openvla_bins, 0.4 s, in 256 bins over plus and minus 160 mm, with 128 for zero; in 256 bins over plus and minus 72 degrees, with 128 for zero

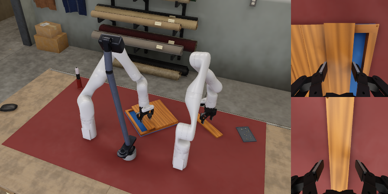R 457 172 1890, -2 80 60, 86 -30 42, 77. L 0 161 1877, 7 77 63, -90 33 -30, 59. Camera 2074, 1 -80 -60

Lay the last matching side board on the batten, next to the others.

128 130 129 128 128 128 230 128 129 129 128 128 128 163
